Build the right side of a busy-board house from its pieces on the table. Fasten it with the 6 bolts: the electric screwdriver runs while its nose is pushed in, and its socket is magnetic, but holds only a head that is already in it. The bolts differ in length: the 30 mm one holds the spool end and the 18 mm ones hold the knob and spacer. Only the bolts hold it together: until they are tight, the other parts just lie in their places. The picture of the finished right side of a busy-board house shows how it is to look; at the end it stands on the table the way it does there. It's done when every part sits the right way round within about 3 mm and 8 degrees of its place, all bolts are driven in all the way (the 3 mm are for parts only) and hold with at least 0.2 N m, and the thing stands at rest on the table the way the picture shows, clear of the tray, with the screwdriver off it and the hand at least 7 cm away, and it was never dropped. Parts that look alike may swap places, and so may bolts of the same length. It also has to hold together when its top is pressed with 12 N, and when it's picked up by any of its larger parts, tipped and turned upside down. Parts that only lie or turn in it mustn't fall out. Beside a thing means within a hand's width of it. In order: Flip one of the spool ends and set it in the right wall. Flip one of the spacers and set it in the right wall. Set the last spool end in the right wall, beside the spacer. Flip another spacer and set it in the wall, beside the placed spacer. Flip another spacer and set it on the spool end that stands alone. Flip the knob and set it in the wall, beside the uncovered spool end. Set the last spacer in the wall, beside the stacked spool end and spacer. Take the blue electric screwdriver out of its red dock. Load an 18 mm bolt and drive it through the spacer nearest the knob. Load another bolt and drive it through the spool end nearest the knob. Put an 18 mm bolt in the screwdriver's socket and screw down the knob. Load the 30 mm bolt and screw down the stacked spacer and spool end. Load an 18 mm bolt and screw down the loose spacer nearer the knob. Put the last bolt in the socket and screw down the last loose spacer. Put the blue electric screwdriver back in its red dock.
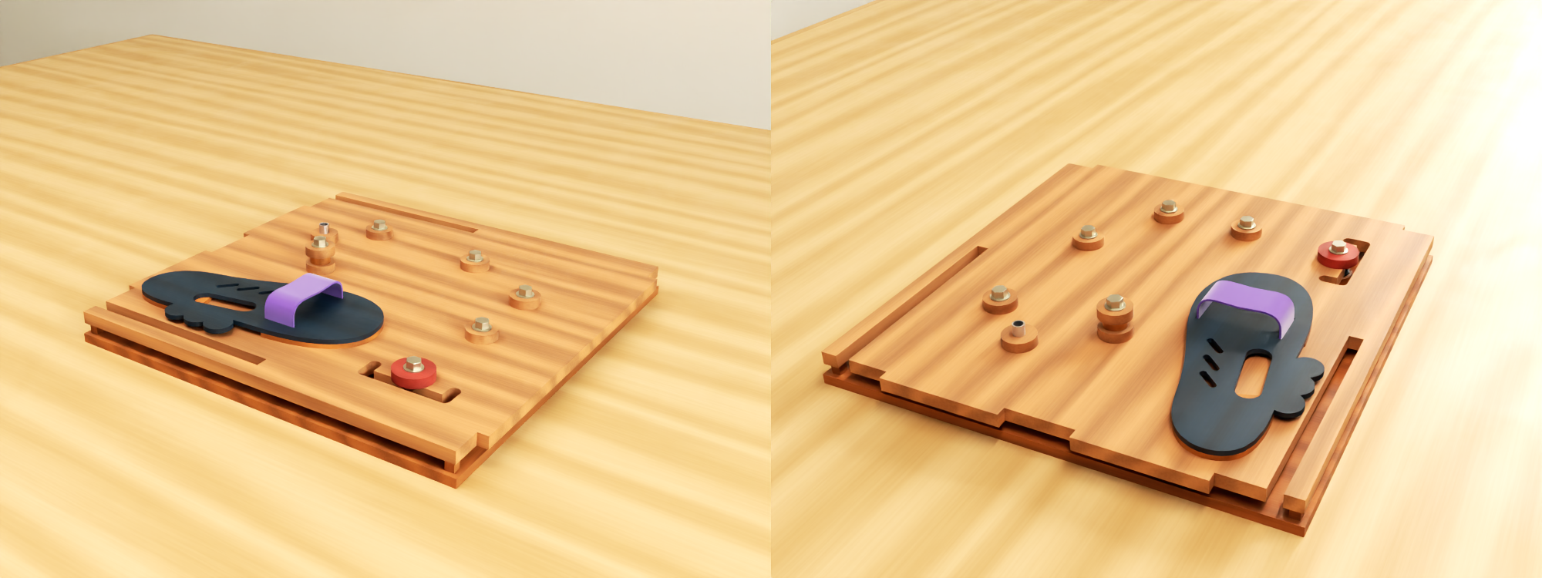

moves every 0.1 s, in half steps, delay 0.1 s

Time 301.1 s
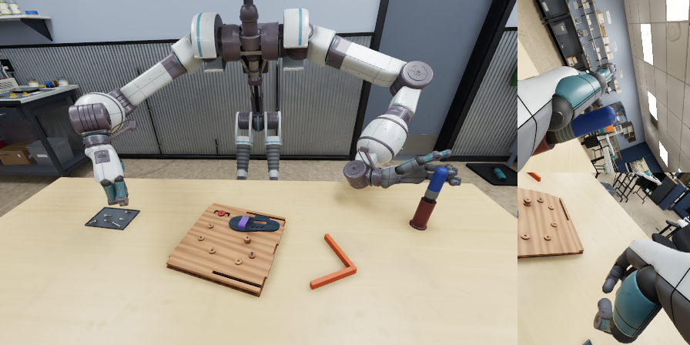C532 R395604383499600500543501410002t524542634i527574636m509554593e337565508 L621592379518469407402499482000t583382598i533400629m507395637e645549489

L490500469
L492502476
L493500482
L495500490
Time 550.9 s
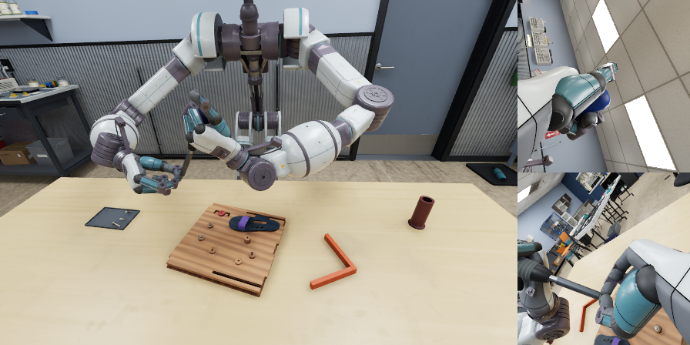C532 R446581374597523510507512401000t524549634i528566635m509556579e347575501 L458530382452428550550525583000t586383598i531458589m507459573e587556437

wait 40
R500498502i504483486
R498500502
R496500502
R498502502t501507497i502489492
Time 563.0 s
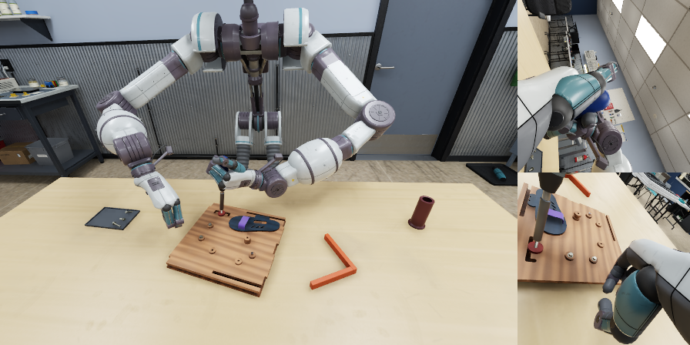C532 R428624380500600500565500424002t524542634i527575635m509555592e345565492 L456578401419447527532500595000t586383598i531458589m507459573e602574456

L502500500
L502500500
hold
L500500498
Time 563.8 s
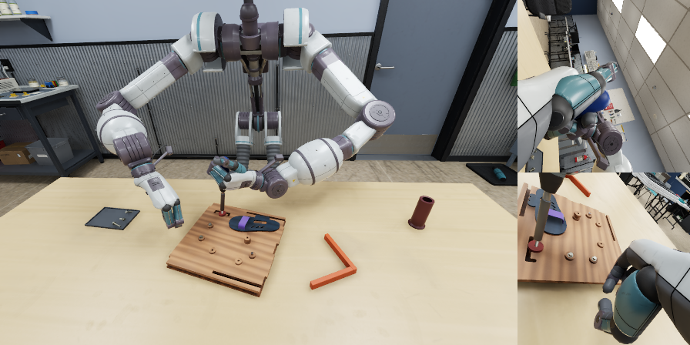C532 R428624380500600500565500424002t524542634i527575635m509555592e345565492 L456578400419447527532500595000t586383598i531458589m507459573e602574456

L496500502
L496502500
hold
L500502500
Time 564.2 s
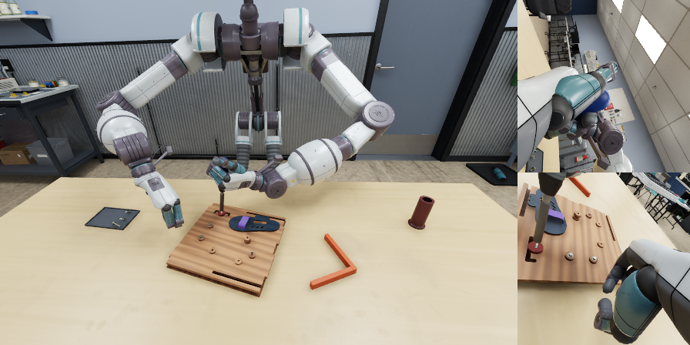C532 R428624380500600500565500424002t524542634i527575635m509555592e345565492 L456579400419447527532500595000t586383598i531458589m507459573e602574456

L500502500
L498502502
hold
hold
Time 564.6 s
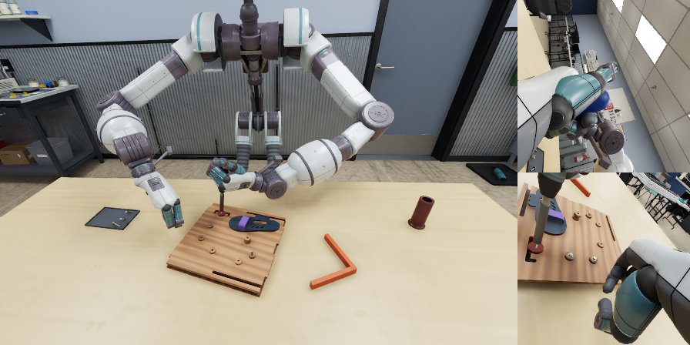C532 R428624380500600500565500424002t524542634i527575635m509555592e345565492 L456580401419447527532500595000t586383598i531458589m507459573e602575457

Li500500493
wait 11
L500500500
L500502500e500494494
L500504500
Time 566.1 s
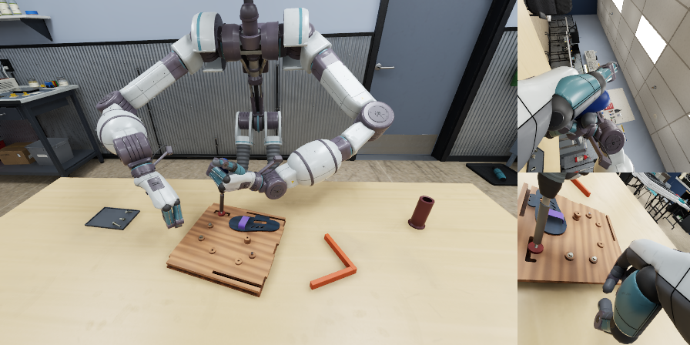C532 R428624380500600500565500424002t524542634i527575635m509555592e345565492 L456580401419447527532500595000t586383598i531458588m507459573e602574456

hold
hold
L500500500
L502502500
hold
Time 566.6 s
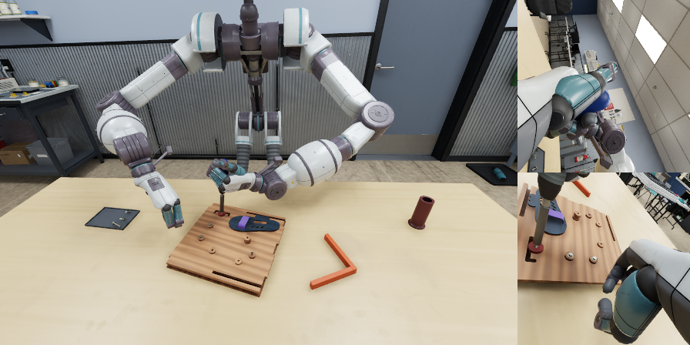C532 R428624380500600500565500424002t524542634i527575635m509555592e345565492 L456580400419447527532500595000t586383598i531458588m507459573e601574456

L502500500
L504500498
hold
hold
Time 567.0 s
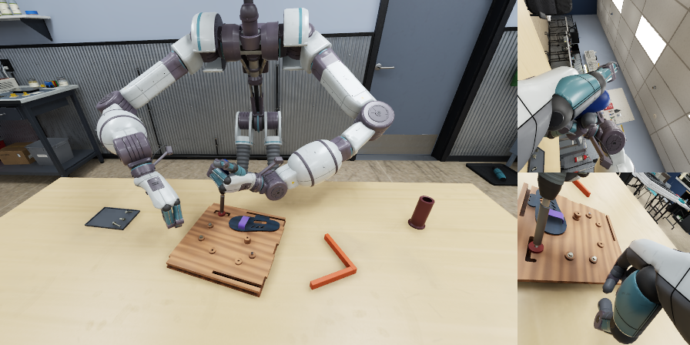C532 R428624380500600500565500424002t524542634i527575635m509555592e345565492 L456580400420447527532500595000t586383598i531458588m507459573e602574456

L500500500498500496500
L496502502498500494500
L492502505497500492500
L490502505497500492500
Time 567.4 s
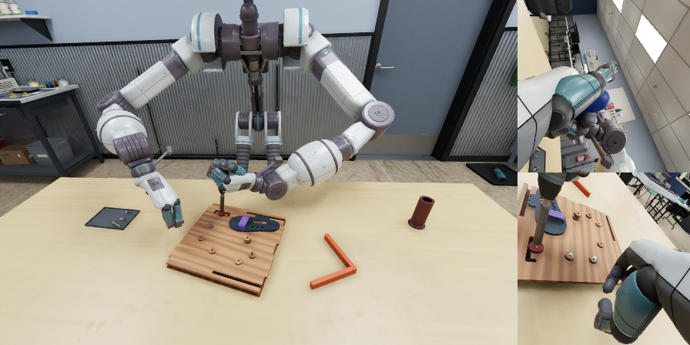C532 R428624380500600500565500424002t524542634i527575635m509555592e345565492 L455581401418449528532500595000t586383598i531458588m507458573e602574456

L492502505497500492500
L492504505497500492500
L492504503497500492500
L490504503497500492500
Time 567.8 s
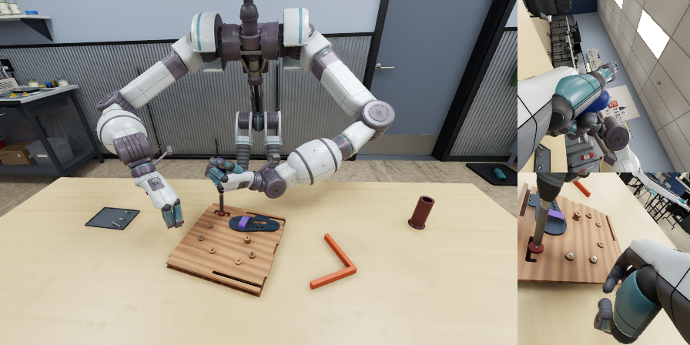C532 R428624380500600500565500424002t524542634i527575635m509555592e345565492 L453581402416453529532500595000t586383598i531458588m507458573e602573455

L490504503497500492500
L492504503498500494500
L492504503498500494500
L492504503498500494500
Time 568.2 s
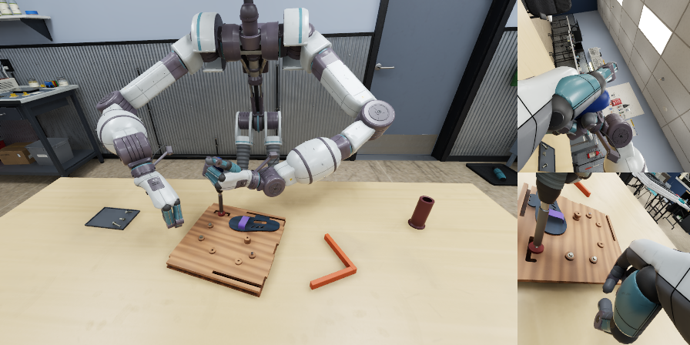C532 R428624380500600500565500424002t524542634i527575635m509555592e345565492 L451582403415457530532501595000t586383598i531458588m507458573e601573455

L492504503498500494500
L492504503497500492500
L492504503497500492500
L494504502498500494500
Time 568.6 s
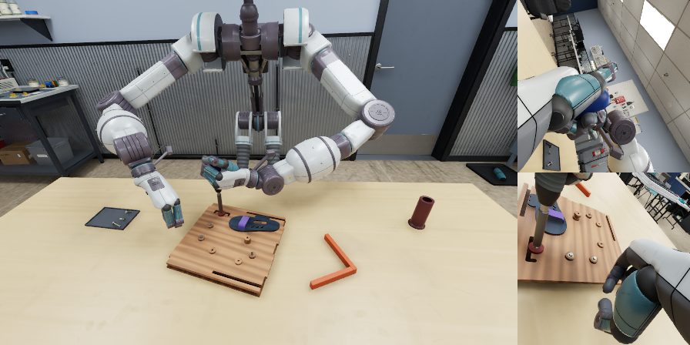C532 R428624380500600499565500424002t524542634i527575635m509555592e345565492 L449582404413461530532501595000t586383598i531458588m507458573e601573455

L496504502
L500502500
hold
hold
hold
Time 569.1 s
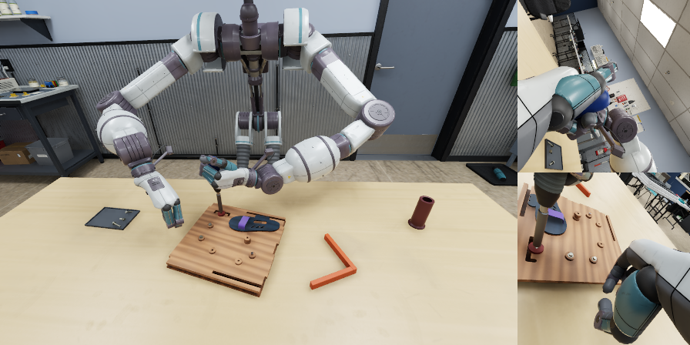C532 R428624380500600499565500424002t524542634i527575635m509555592e345565492 L448583404412463531533501595000t586383598i531458588m507458573e601573455

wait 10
L500506500
hold
L500506500
L500506500
L502508500
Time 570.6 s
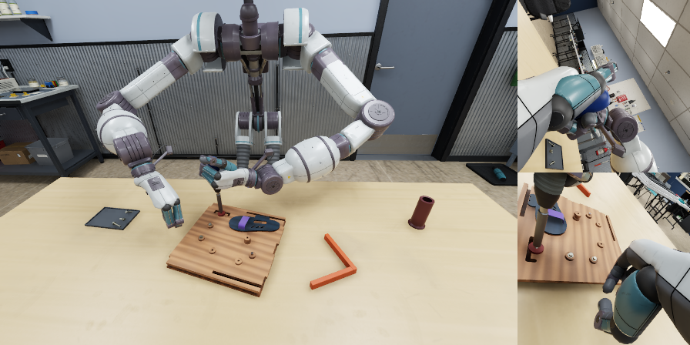C532 R428624380500600499565500424002t524542634i527575635m509555592e345565492 L448583404412463531533502595000t586383598i531458588m507458573e601573455

L502508498
hold
hold
hold
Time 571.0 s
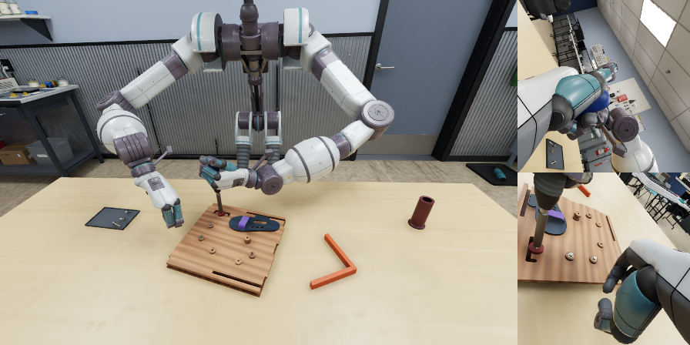C532 R428624380500600499565500424002t524542634i527575635m509555592e345565492 L448583404412463531533502595000t586383598i531458588m507458573e601573455

hold
Le500528522
L502508500
hold
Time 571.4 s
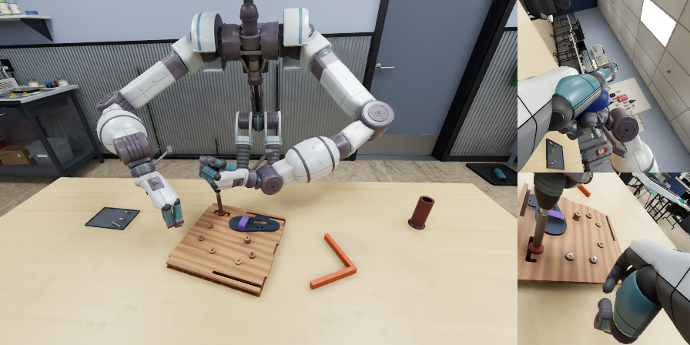C532 R428624380500600500565500424002t524542634i527575635m509555592e345565492 L448584404412463531533501595000t586383598i531458588m507458573e601576457

L502506498
L502510498
hold
hold
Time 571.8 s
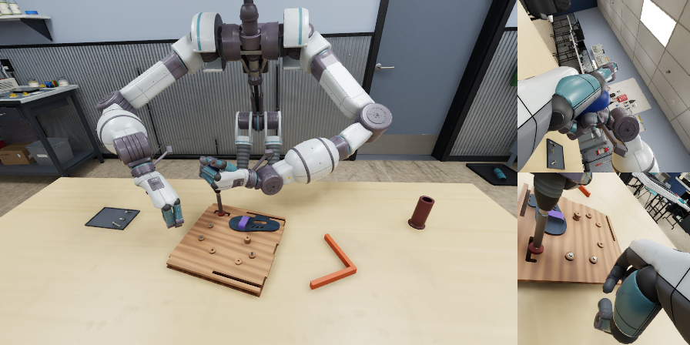C532 R428624380500600499565500424002t524542634i527575635m509555592e345565492 L448584404412463531532502595000t586383598i531458588m507458573e601577457

L502508500
L502510498
L502510498
hold
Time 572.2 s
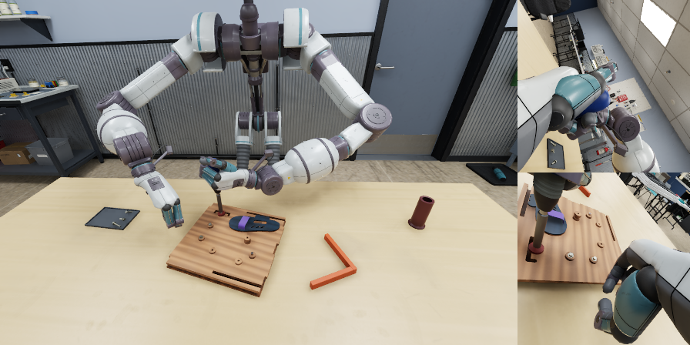C532 R428624380500600499565500424002t524542634i527575635m509555592e345565492 L448584404412463531532502595000t586383598i531458588m507458573e601577457

hold
L502510500
hold
hold
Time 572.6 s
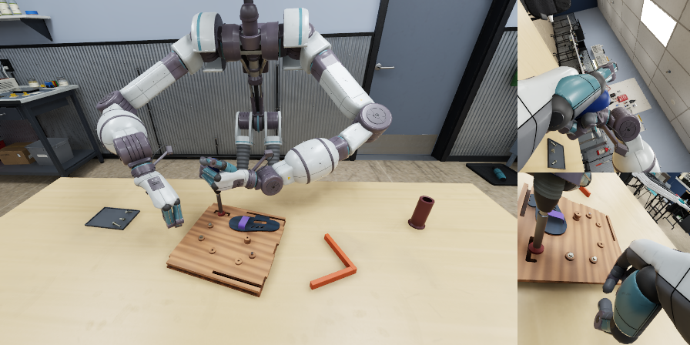C532 R428624380500600499565500424002t524542634i527575635m509555592e345565492 L448584404412464531532502595000t586383598i531458588m507458573e600577457

hold
L504510498
hold
hold
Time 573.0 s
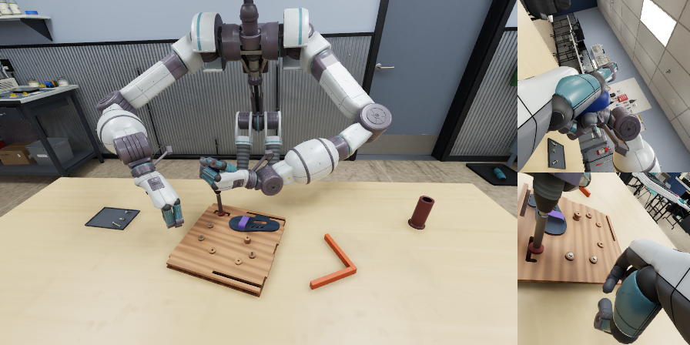C532 R428624380500600499565500424002t524542634i527575635m509555592e345565492 L448585404412464531533502595000t586383598i531458588m507458573e601577457

hold
L502510498
hold
hold
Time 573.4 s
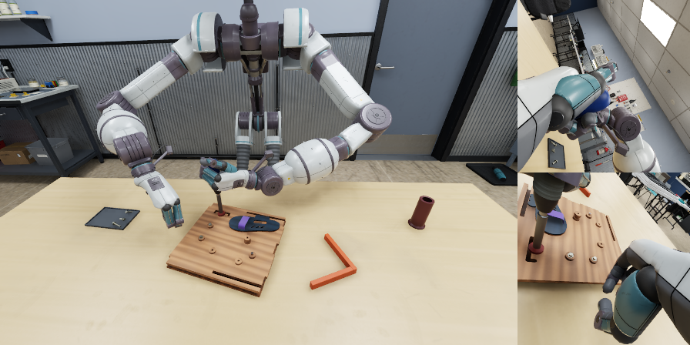C532 R428624380500600499565500424002t524542634i527575635m509555592e345565492 L448585404412463531533502595000t586383598i531458588m507458573e600577457

L502510498
hold
hold
L502510498
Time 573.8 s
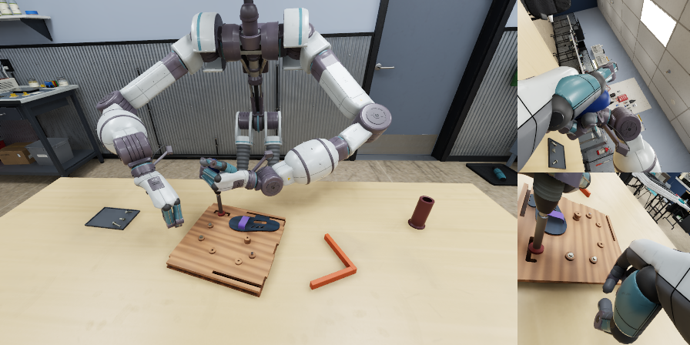C532 R428624380500600499565500424002t524542634i527575635m509555592e345565492 L448585404412464531532502595000t586383598i531458588m507458573e600577457

hold
L502510500
hold
L504510498
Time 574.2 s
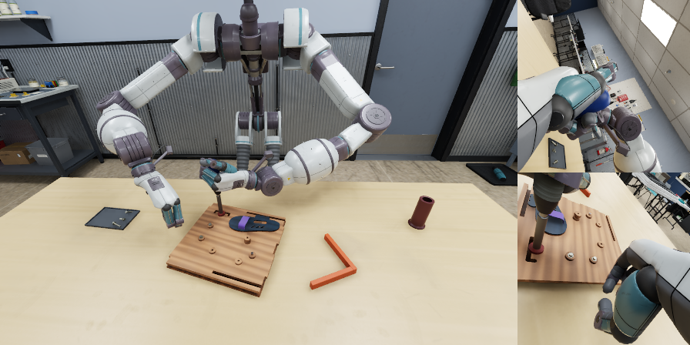C532 R428624380500600499565500424002t524542634i527575635m509555592e345565492 L448585404412464531532502595000t586383598i531458588m507458573e600577457

hold
L502510500
hold
hold
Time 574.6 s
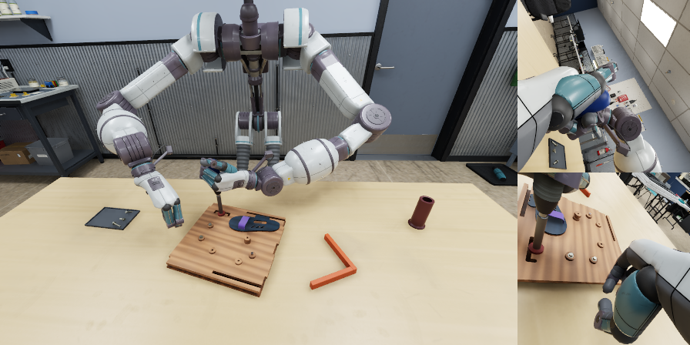C532 R428624380500600499565500424002t524542634i527575635m509555592e345565492 L448585404412464531532502595000t586383598i531458589m507458573e600577457

L502510498
hold
hold
hold
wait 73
